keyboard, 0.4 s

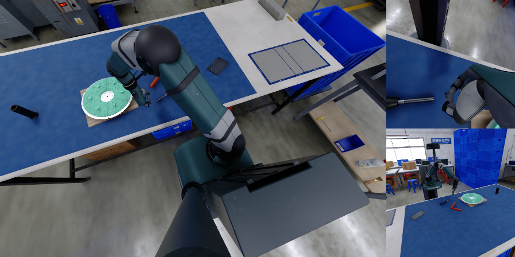R -252 633 429, 21 85 49, 4 49 -87, 0, tips 18 41 106, 19 53 108, 7 45 63. Base. Camera 697, 0 93 36, 100 0 0

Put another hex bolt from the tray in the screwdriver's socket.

> a2 r1 s4 i10 e36 j9
